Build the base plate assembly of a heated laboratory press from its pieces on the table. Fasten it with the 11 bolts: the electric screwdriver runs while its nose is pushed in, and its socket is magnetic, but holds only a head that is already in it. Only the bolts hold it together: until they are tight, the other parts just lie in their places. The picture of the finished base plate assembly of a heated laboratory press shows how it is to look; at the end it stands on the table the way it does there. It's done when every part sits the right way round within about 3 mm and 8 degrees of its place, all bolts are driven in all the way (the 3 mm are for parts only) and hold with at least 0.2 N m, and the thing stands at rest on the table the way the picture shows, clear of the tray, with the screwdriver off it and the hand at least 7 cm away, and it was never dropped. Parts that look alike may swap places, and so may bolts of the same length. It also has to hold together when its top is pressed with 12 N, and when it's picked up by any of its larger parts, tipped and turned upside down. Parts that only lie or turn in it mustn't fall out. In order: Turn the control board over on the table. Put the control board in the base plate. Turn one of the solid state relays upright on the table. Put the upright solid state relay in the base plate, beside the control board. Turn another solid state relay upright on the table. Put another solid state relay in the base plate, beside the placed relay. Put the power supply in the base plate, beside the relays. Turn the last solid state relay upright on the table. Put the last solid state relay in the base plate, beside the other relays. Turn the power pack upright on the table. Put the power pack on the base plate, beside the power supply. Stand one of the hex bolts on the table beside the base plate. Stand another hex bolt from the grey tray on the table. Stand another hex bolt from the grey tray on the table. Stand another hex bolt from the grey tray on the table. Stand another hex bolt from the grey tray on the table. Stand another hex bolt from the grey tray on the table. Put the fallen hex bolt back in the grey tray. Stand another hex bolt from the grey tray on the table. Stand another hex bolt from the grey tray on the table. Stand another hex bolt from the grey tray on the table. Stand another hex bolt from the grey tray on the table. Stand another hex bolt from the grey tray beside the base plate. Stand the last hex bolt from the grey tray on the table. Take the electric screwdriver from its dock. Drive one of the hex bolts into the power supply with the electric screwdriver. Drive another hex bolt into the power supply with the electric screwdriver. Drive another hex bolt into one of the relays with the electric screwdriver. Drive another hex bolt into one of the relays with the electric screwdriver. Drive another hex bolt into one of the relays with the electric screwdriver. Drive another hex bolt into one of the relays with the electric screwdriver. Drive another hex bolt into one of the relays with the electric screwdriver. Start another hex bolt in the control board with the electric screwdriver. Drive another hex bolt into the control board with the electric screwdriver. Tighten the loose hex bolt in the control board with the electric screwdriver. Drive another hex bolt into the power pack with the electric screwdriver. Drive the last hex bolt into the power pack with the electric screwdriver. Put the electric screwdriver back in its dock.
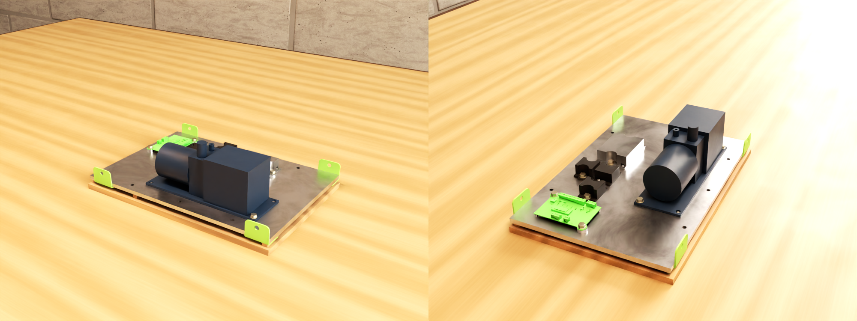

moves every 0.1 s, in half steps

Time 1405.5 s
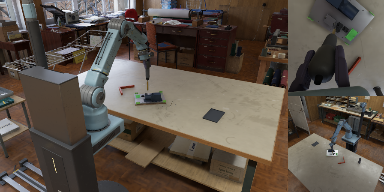C527 R502639639519597484438499422034e463558578

hold
R500496500
hold
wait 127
R499496498
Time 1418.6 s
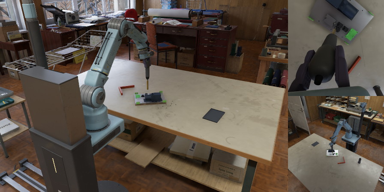C527 R502638639519597484438499422034e463558578

R504488494
R514478485500498500500
R526472472500494500500
R538470457500490500500
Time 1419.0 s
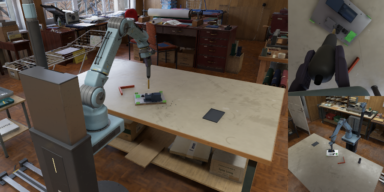C527 R505635636520597484440499420034e463556575

R549476446502488499500
R554488442500488500500
R557496439500488500500
R556504437500488500500
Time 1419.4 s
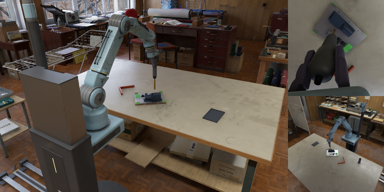C527 R517632623521597486447499415034e467552566

R554512438499488498500
R554522442499488498500
R549532446502488499500
R546542450502488499500
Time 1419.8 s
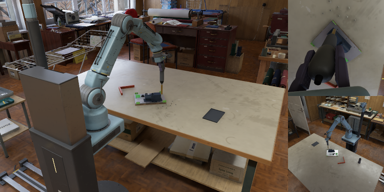C527 R528637610523597488456499410034e472551559

R536550459500492500500
R524550472500494500500
R513540483
R506522494
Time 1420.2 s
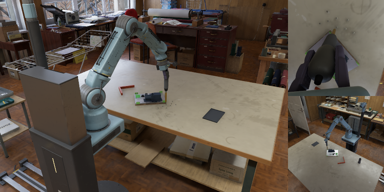C527 R534648604523597489460500408034e477553558

R501510497
hold
hold
hold
hold
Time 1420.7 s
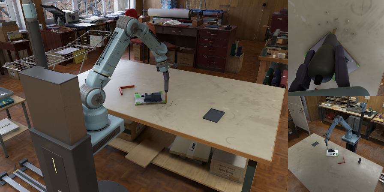C527 R535649603523597489460500408034e478554559

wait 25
R499500496
R500500494
R499502490
R498502488
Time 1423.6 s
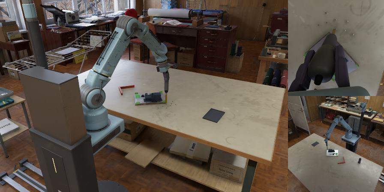C527 R535649602523597489460500408034e477553558

R497502492
R499500496
hold
hold
hold
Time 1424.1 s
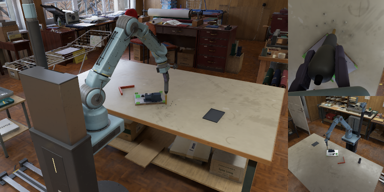C527 R534650601523597489460500408034e477553557

hold
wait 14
R500502500
R500504500
R500504500
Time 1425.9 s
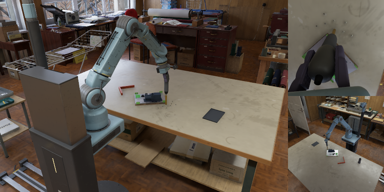C527 R534651601523597489460500408034e478553558

hold
hold
hold
hold
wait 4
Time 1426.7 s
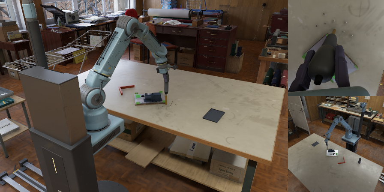C527 R534651601523597489460500408034e478553558

hold
hold
hold
hold
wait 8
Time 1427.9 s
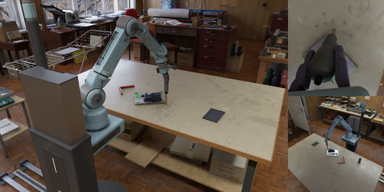C527 R534651601523597489460500408034e478553558

hold
hold
hold
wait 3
R500496500
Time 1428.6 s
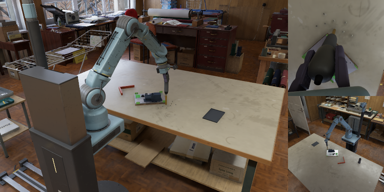C527 R534651601523597489460500408034e478553558

R500492500
R498480501
R497466503
R489452510
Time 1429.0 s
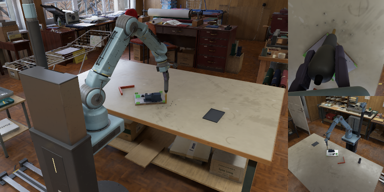C527 R534647601523597489460500408034e476552557

R481442519
R469440532
R460446542
R451460552
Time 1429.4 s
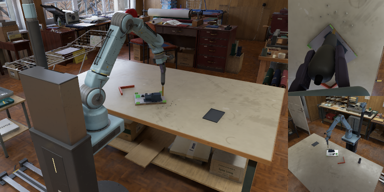C527 R528635608523597489460500408034e470548556

R446472558
R442488563
R444502563
R445516560
